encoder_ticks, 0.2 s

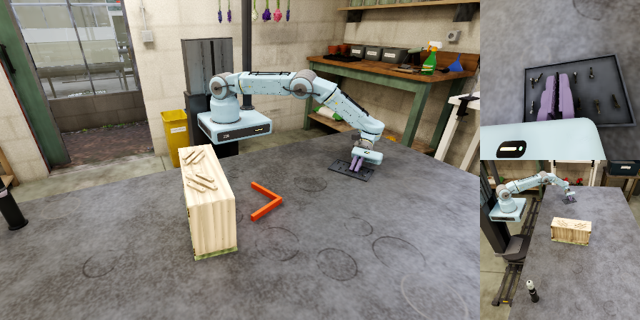R joints -33 79 14 49 -101 100 -82, 674 282 17, 39 -74 -55, -88 -47 0, 6. Torso joints 489. Base. Camera 1268 -449 521, -81 35 -48, 41 91 -2
1673,2942,2205,2608,903,3189,1120,6,489,0,0,2048

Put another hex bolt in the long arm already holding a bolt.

1673,2942,2205,2608,903,3189,1120,0,489,0,0,2048
